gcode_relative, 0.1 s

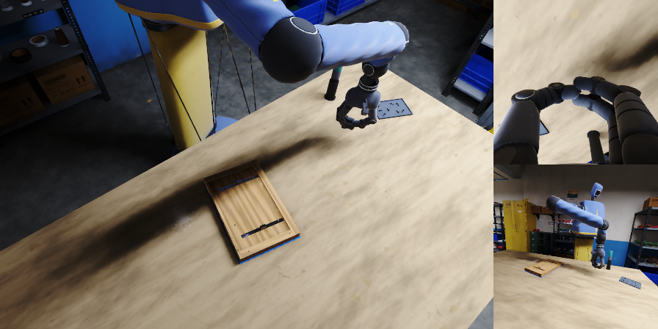R 705 -144 83, 0 0 -100, -97 -25 0, 0, tips 0 -5 157, 15 5 159, -15 5 159. Base. Camera 732 -1055 954, -27 53 -80, 89 45 1

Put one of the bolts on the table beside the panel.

G91 G1 X-6.4 Y-21.4 Z-0.1
M100 (thumb) 0.0 -2.5 1.0
M100 (index) 0.0 1.8 1.0
M100 (middle) 0.0 1.1 1.0
